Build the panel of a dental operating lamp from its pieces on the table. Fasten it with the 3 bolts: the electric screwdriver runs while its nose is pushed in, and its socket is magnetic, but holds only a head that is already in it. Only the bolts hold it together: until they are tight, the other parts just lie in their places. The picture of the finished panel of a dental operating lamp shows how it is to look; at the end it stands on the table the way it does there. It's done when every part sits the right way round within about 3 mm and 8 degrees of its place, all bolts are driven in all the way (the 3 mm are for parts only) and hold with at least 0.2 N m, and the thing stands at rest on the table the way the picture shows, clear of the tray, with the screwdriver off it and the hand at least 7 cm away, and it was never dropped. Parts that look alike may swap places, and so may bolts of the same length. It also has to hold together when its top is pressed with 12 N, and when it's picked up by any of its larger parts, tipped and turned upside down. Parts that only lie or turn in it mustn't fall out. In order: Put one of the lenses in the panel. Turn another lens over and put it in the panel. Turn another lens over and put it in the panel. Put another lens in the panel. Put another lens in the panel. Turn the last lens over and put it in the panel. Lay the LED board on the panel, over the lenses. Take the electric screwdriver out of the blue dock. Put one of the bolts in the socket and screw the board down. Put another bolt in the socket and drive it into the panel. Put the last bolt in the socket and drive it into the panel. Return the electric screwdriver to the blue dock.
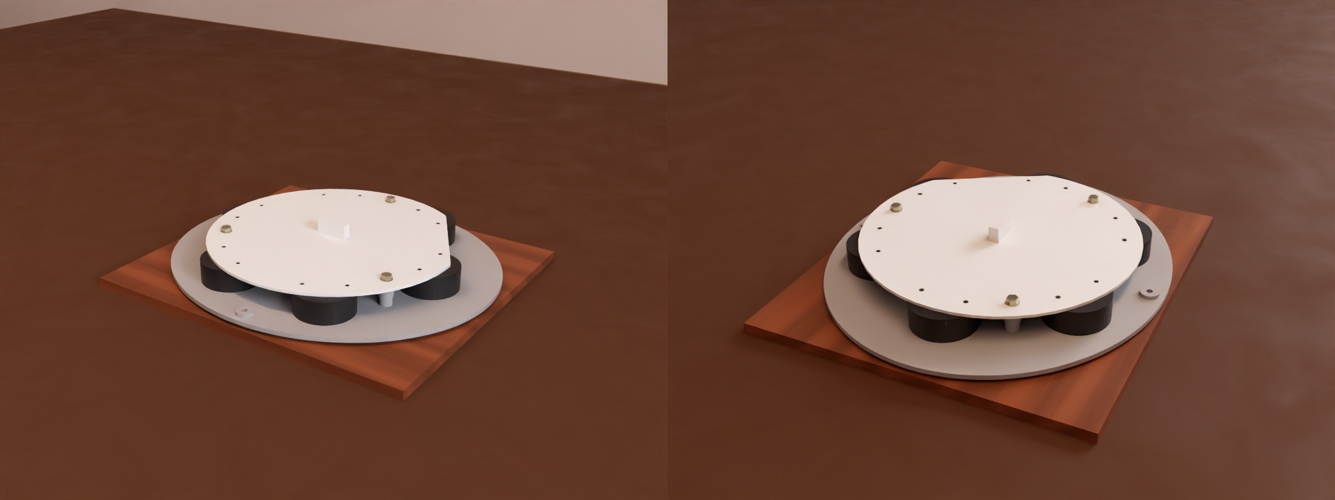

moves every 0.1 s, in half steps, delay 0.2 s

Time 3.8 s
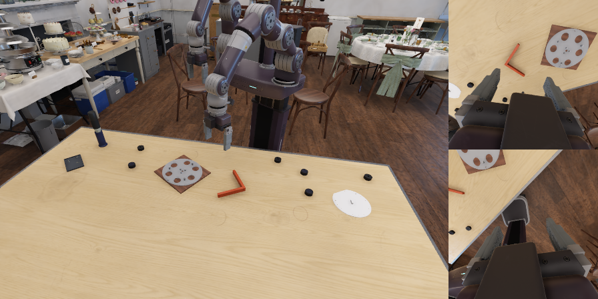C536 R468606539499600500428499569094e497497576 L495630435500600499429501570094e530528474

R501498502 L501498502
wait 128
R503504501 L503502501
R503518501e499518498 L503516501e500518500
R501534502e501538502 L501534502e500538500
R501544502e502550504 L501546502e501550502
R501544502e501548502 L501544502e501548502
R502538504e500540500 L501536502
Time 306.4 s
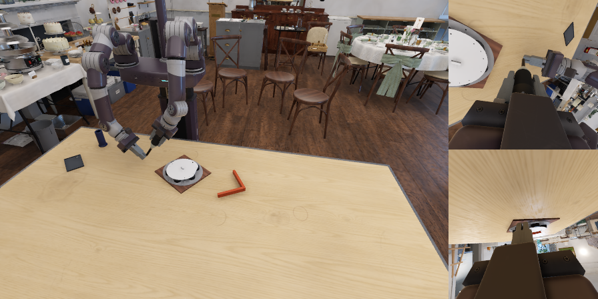C536 R403684478568570478531500595002e363576505 L423653470445582519423442527037e456543489

R503488497
R504490498
R503492501
R503494501
R500494500
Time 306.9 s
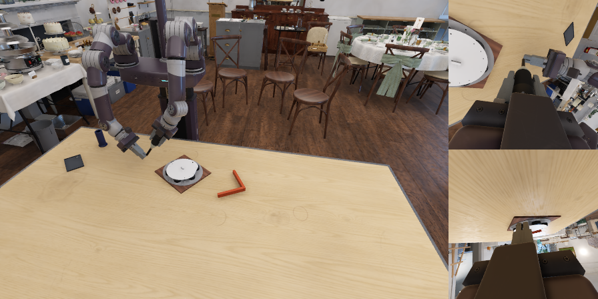C536 R404682477568570478531500595002e364574505 L423653470445582519423442527037e456543489

R501496497
R502498499
R503498503
R504498505
R503498501
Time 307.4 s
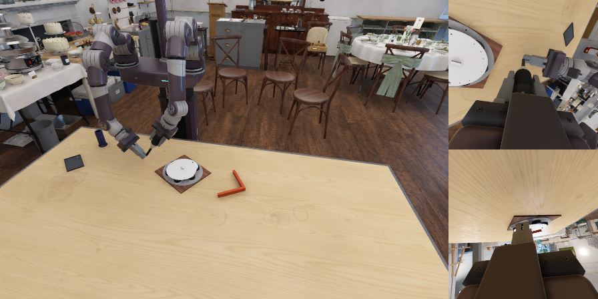C536 R404682476568570478531499595002e364574504 L423653469445582519423442527037e456543489

R502500499
R503498501
R502498504500500500500
R499496503502500506500
R497494503503500512500
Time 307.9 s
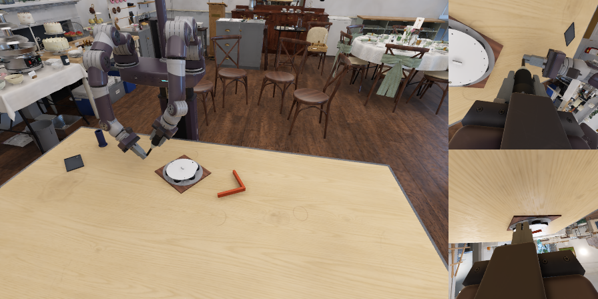C536 R405682476568570478532500595002e365574504 L423653469446582519423443528037e456543489

R497494503504500516500 L499496503
R497494503506500515500
R497494503506500515500
R496494502503500512500
R499494503500500506500
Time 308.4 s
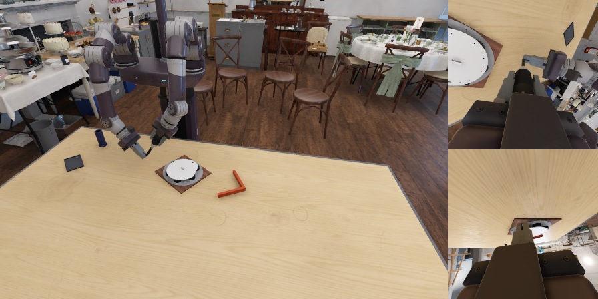C536 R404682477559578481532499595002e369568504 L423653470445582519423442527037e456543489

R499496503
hold
hold
hold
hold
L499498503496506500500
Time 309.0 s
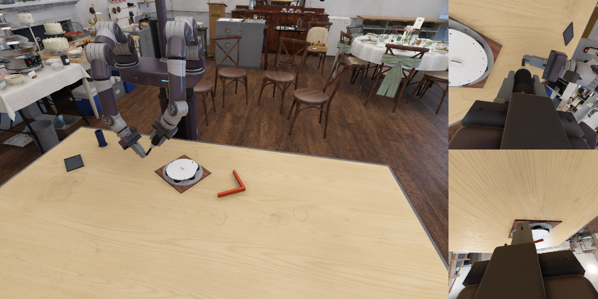C536 R404681477555581482532500595002e370567504 L423653469445581519423442527037e457543489

L499498503488518503500
L497498503481528506500
L498498505479532507500
L499498503477532507500
L499498503477532507500
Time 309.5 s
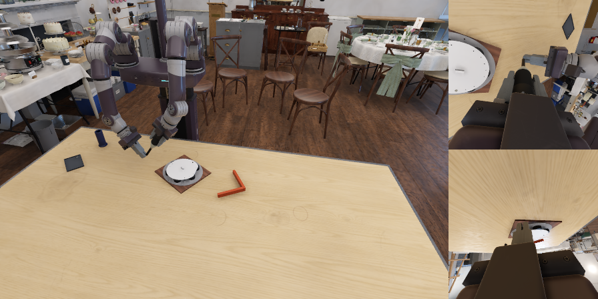C536 R404681477555581482532500595001e370567504 L423653470445582519432443547037e456543489

L499498503477532507500
L497498503477532507500
L499498503479532507500
L499498503479532507500
L499498503477532507500
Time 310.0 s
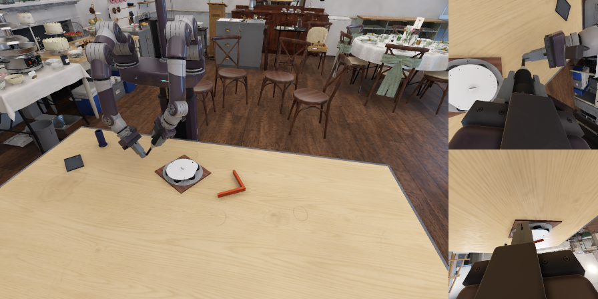C536 R404681477555581482532500595002e370567504 L423653470445581519454452575037e457544490

L499498503477532507500
L497498503477532507500
L499498503477532507500
L499496503477532507500
L499496503479532507500
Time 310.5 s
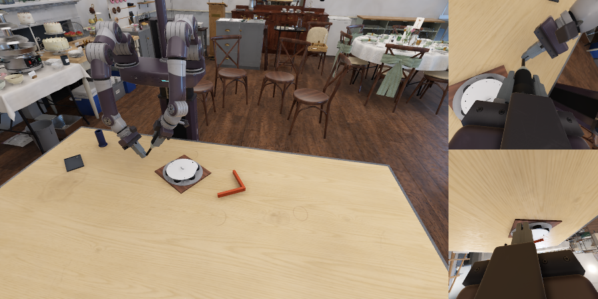C536 R404681477556581482532500595002e370567504 L423653470445581519483467593037e457545490

L499498503482526508500
L499498503489514505500
hold
hold
L499496503500500500500
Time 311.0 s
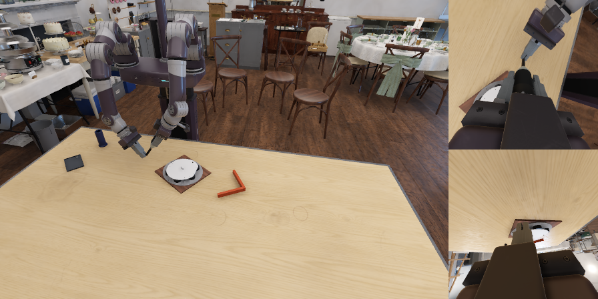C536 R404681477556581482532500595001e370567504 L423653470445581519502479598037e457545491

hold
hold
Le500510511
R501500502500500500511
hold
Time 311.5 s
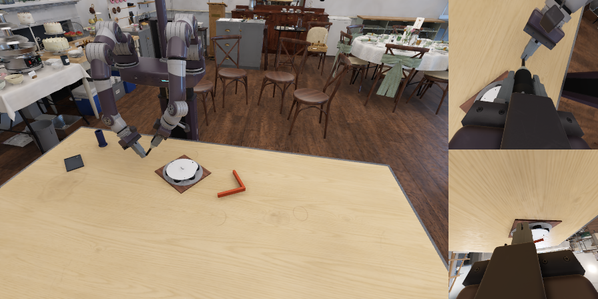C536 R404681476556581481532500595001e370567504 L423653470445581519502479598037e457545492

L500494500
hold
hold
hold
hold
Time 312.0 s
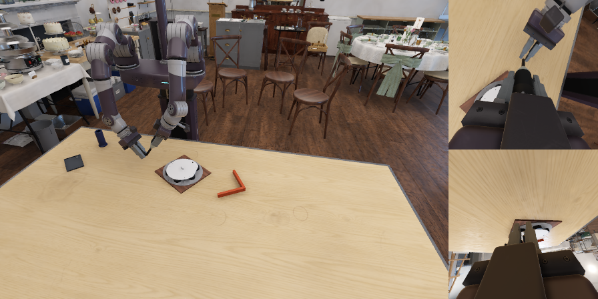C536 R404681476556581482532500595012e370567505 L423653470445581519502479598037e457546492

R497494503 L503490503
R495492504 L507486501
R495492504 L508482499
R495494504 L508484499
L504488500
hold
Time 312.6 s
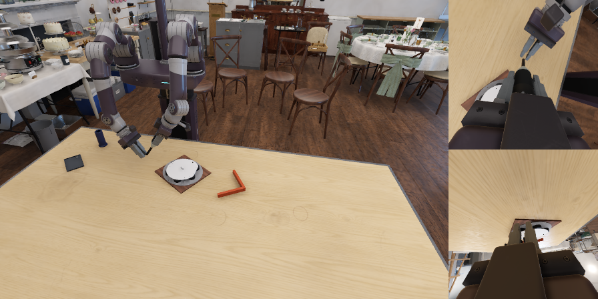C536 R403680477556581482532500595012e369566505 L424651469445581519502479598037e458544493

hold
hold
hold
hold
hold
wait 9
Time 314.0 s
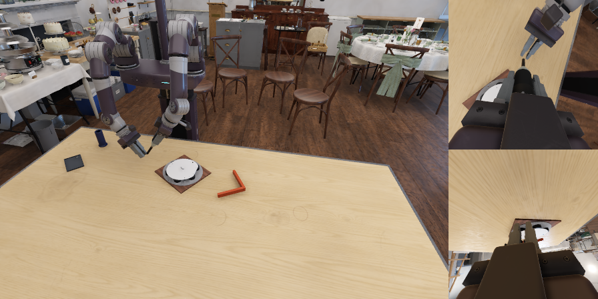C536 R403680477556581482532500595012e369566505 L425650469445581519502479598037e458544493

hold
hold
hold
hold
hold
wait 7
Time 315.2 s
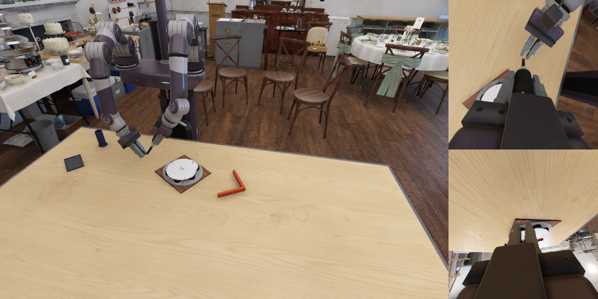C536 R403680477556581482532500595012e369566505 L425650469445581519502479598037e458544493

hold
hold
hold
hold
hold
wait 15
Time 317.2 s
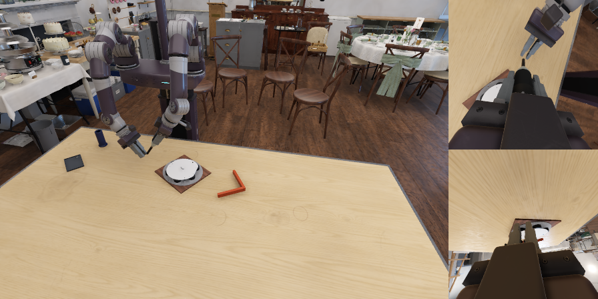C536 R403680477556581482532500595012e369566505 L425650469445581519502479598037e458544493

hold
hold
hold
hold
hold
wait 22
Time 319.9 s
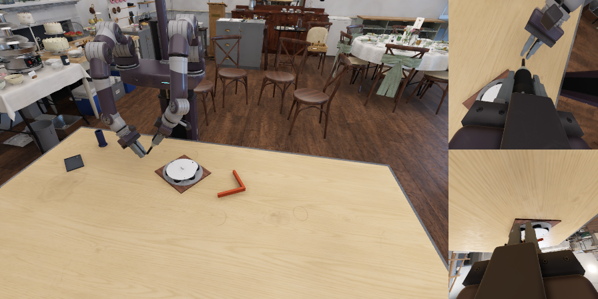C536 R403680477556581482532500595012e369566505 L425650469445581519502479598037e458544493

hold
L501496502
R499494503 L506494498499500498500
R501488502499500498488 L514490492498500494500
R517486495498498494500 L536488478493502483500
R539486486497496493500 L562488463487504469500
R564490477497494488500 L582494448484506457500
R583496469496494484500 L592500440481508449500
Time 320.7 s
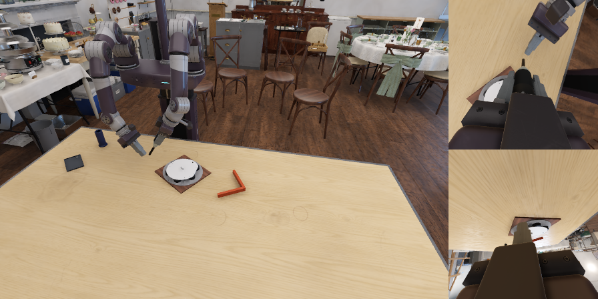C536 R405678476558580481531500595000e371565505 L430649466452586517501482598037e459540494

R590500466496494484500 L588504437478508448500
R593500467493494483500 L581504440480506452500
R593500467493496483500 L558512458484504463500
R591500468495496483500 L534520477489502479500
R583502469496496484500 L514520492495502489500
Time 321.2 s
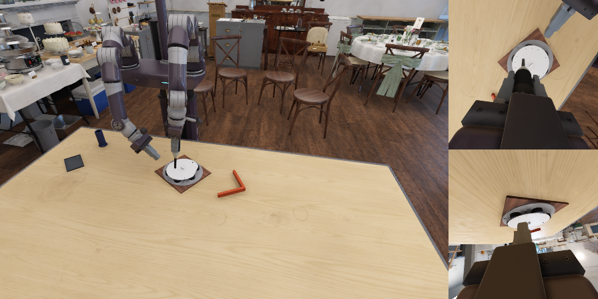C536 R428678467568571482525500597000e383574504 L453651450493600503503497600037e458540492

R570506475495496487500 L504512498
R545516483496498491500 L500504500
R523526493497498493500
R508524499497500497500
R501516502 L497494503
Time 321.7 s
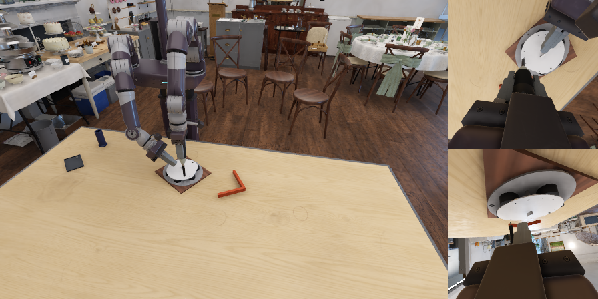C536 R446681460576563483522499598000e390587505 L456655448500600500504500600037e457543491

hold
R496502502
hold
R499498503
hold
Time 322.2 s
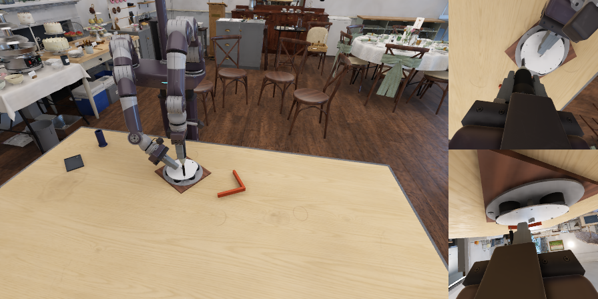C536 R446685460576562483522501598000e390590505 L456655448500600500504500600037e457543491

hold
hold
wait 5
R499500503 L499496503
R499504503 L499498503
R499506503 L498502505
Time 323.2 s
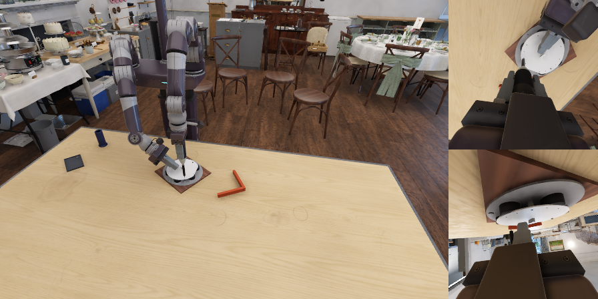C536 R447685460576562482522501598000e390590505 L456655448500600500504500600037e457543491

R499506503 L498502505
R498504501 L498502505
R499504503 L497500503
R497502503 L497500503
L499500503
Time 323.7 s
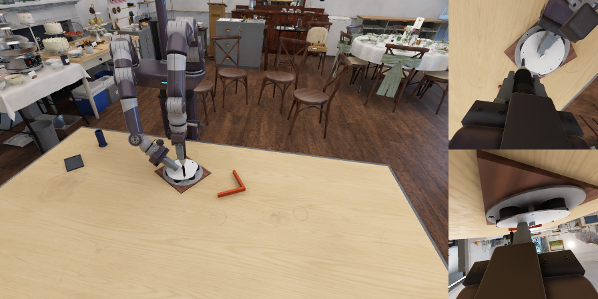C536 R447687460576562483522500598000e390592506 L456656448500600500504500600037e457544491

L499500503
R499502503
hold
hold
hold
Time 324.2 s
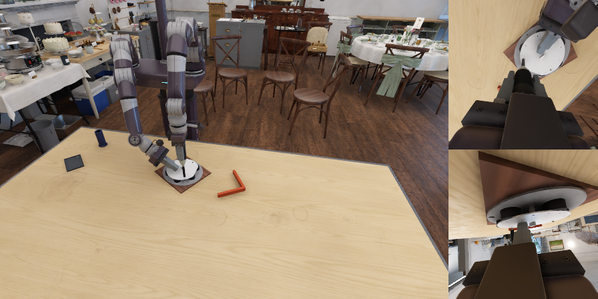C536 R447687460577562482522501598000e390593506 L456658448500600500504500600037e457544490

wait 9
L498498501
hold
L499500503
hold
L499498503
L499498503
hold
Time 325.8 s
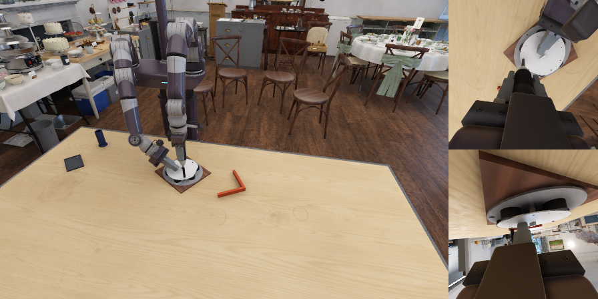C536 R447687460577562482522501598000e390593506 L456658448500600500504500600037e457545490

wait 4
L498500501
L498502501
L499504503
L499504503
L499504503
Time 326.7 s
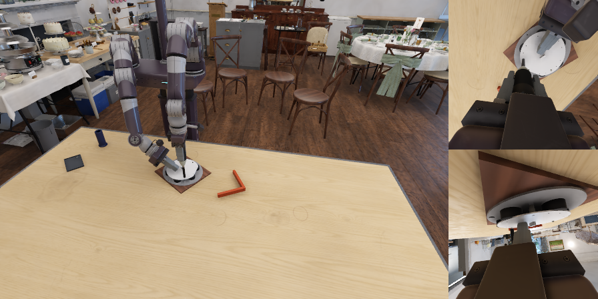C536 R446687460577562482522501598000e390593506 L456659448500600500504500600037e457545490

L499506503
hold
hold
L499504503
L499506503
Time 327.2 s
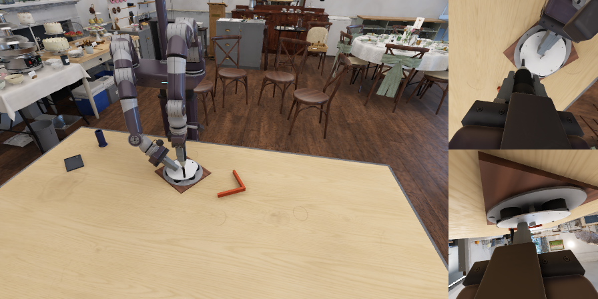C536 R446687460577562482522501598000e390593506 L456659448500600500504500600037e457546490

L499506503498500501500
L499506503
hold
hold
L498506501
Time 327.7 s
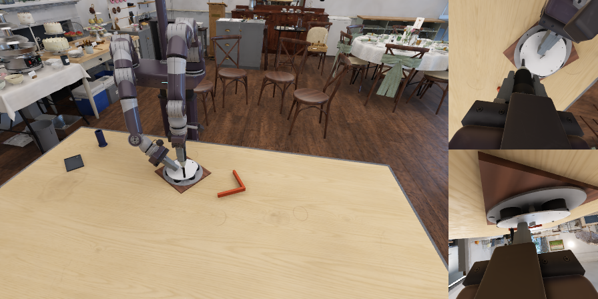C536 R446687460577562482522501598000e390593506 L456660448500600499504501600037e457546490

hold
hold
L499506503
hold
hold
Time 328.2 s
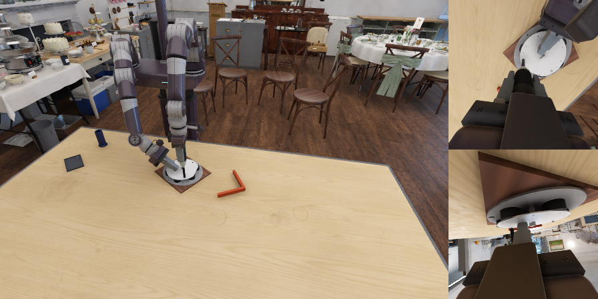C536 R446687460577562482522501598000e390593506 L456660448500600500504500600037e457546489

L498508501
hold
L499506503
hold
hold
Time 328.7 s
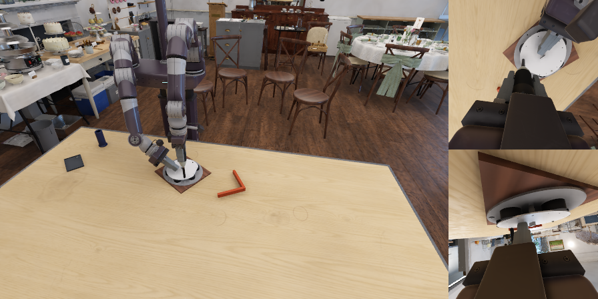C536 R446687460577562482522501598000e390593506 L456660448500600500504500600037e457547489

L498506501
hold
L499508503
hold
L499506503
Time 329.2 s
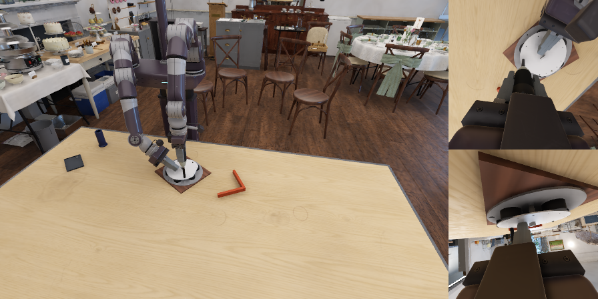C536 R446687460577562482522501598000e390593506 L456660448500600500504500600037e457547489

hold
hold
L498508501
hold
L499506503
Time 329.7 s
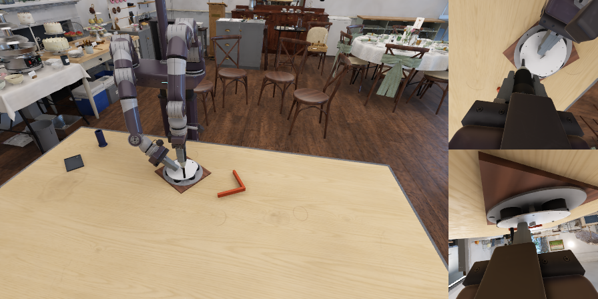C536 R446687460577562482522501598000e390593506 L456660448500600500504500600037e457547489

hold
hold
L499508503
hold
hold
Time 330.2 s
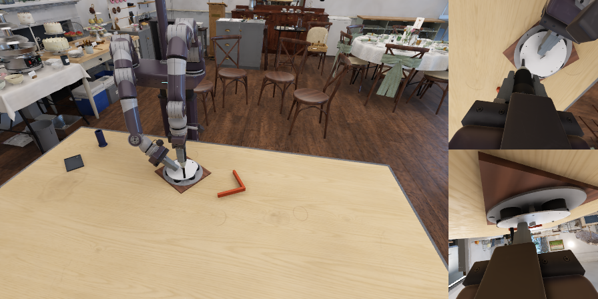C536 R446687460577562482522501598000e390593506 L456660448500600500503500600037e457547489

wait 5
L499502503500498500500
L499498503500496500500
L499494503498494501500
L499492503498492501500
L498492501
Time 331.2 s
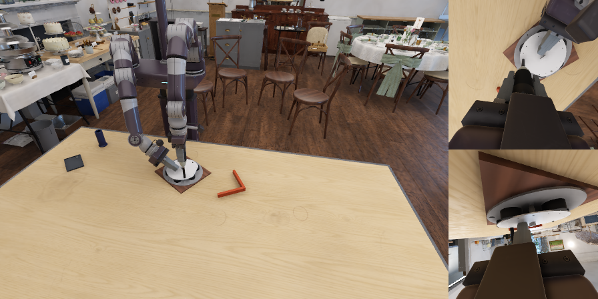C536 R446687460577562482522501598000e390593506 L456660448500600500502500600037e457546489

L498490501
L498484501
L498482501
L499488503
hold
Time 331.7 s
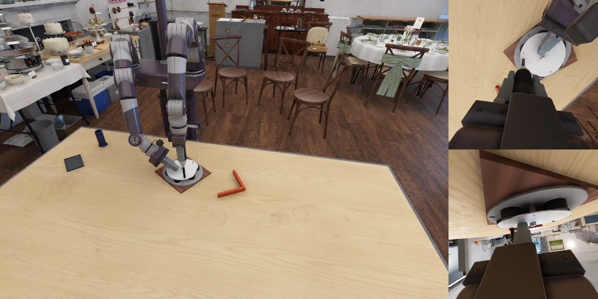C536 R447687460577562482522501598000e390593506 L456658448500600499499501600037e457544490

hold
hold
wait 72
R498498505 L499492503
R497488503 L499486503
R493474503503502501514 L499476503
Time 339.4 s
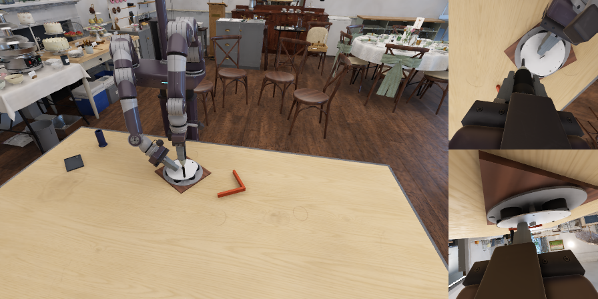C536 R446687460577562482522501598000e390593506 L456657448500600499499501600037e457544491

R476460506503506503511 L497462503
R453458513506512504500 L497454503
R424472521509520507500 L497462503
R401492529515528509500 L499478503
R391502529517530510500 L499490503
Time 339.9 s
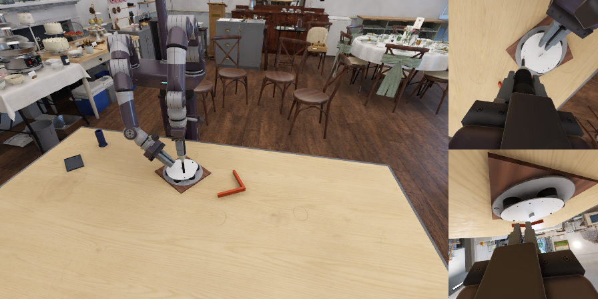C536 R437679462573565478531497595011e386579504 L456649448500600499499501600037e457538493

R387506530516530513500
R386506529516530513500
R386506529518532512500
R386506529518532512500
R387506530516532513500
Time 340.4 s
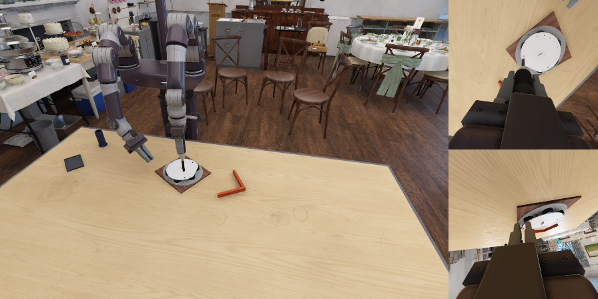C536 R408680469558575470557488581011e372570505 L456649448500600499499501600037e457538493

R388506532516532513500
R388506532516532513500
R386508533516532513500
R385506531516532513500
R385506531519532514500
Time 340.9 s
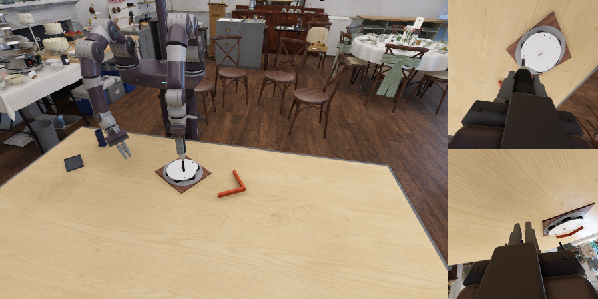C536 R381682475543584467577485562011e359565507 L456649448500600499499501600037e457538493

R386506533519532514500
R386506533516532513500e439488509
R386504533516532513500
R384506534516532513500
R384506534517532515500
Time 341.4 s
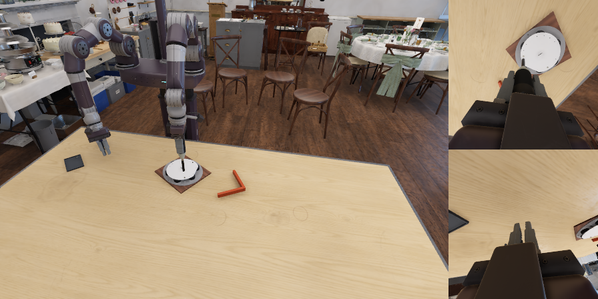C536 R348683484522593471594487532011e339561511 L456648448500600499499501600037e457537493

R385502536517532515500
R387504537517532515500
R392506533516530513500
R403510528515528511500
R431518521510520509500
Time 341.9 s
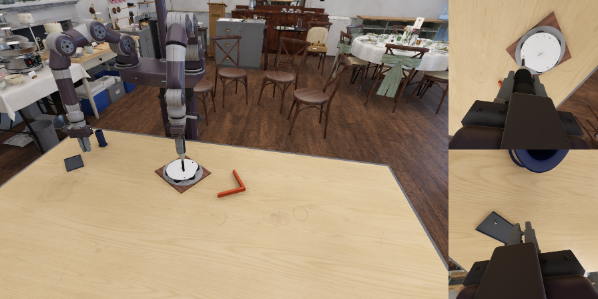C536 R322685491507598480600494506011e327560515 L456649448500600499499501600037e457537493

R458522513506512508500
R481518506504506505500
R494510502
hold
hold
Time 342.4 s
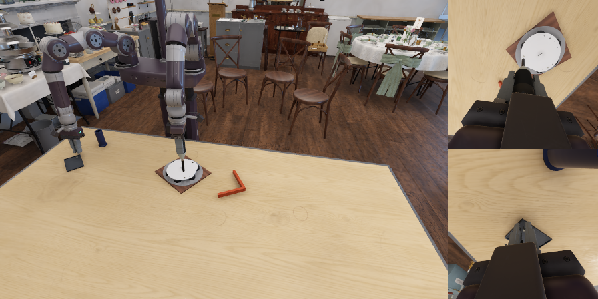C536 R309690495500599487600499492011e318564515 L456649448500600499499501600037e457537493

hold
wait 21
R501498502
R500498494
R500500485498500501500
R498502475
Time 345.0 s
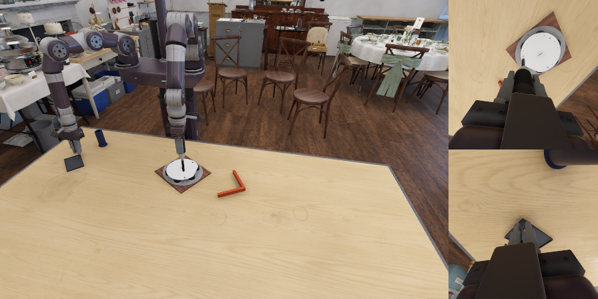C536 R308690494499599487600500492011e318565514 L456649448500600499499501600037e457537493

R498502468
R496508471
R498512479 Le499504498
R497512488
R498512496
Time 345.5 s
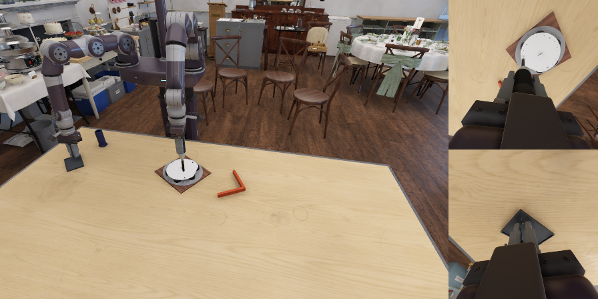C536 R307692487498599485600500493011e320568512 L456648448500600499499501600037e457537492

R500506500
L501496502
R501500502
hold
R502498504499500503497
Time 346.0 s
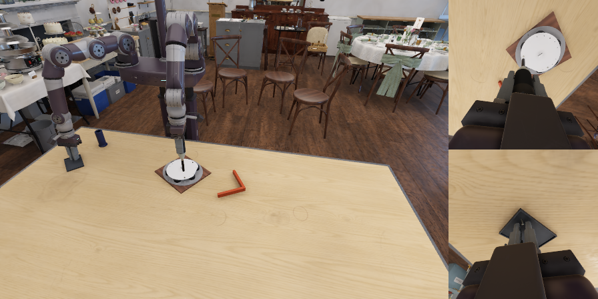C536 R307694486499599486600500492011e320571512 L456649448500600499499501600037e457537493

hold
R502498504500500500497
hold
hold
hold
